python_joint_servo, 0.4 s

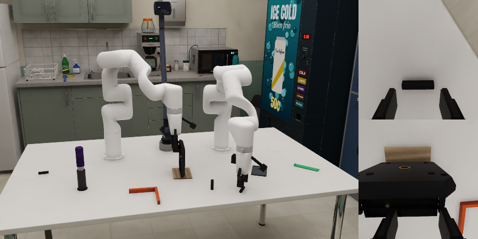R joints 4 -4 38 128 2 54 -41, 389 -37 187, 2 0 -100, 99 -14 2, 54. L joints 19 30 -10 107 7 44 55, 613 240 55, 0 0 -100, 77 -64 0, 56. Camera 1999 -380 785, -94 21 -28, 22 98 0
right.servo_j([0.065, -0.076, 0.661, 2.235, 0.034, 0.951, -0.723])
right.gripper.move(0.054)
left.servo_j([0.327, 0.528, -0.182, 1.859, 0.131, 0.764, 0.956])
left.gripper.move(0.056)

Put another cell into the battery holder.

right.servo_j([0.022, -0.248, 0.585, 2.284, 0.143, 1.053, -0.806])
right.gripper.move(0.058)
